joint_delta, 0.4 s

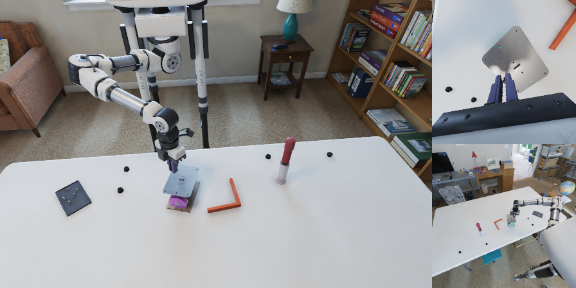R joints 54 104 -99 115 -84 76 -74, 694 17 136, 4 -2 -100, 71 70 2, 8. Torso joints 642. Base. Camera 1331 127 851, -72 6 -69, 9 100 -1

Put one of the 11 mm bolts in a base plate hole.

R455517477546405480484492 B500500500
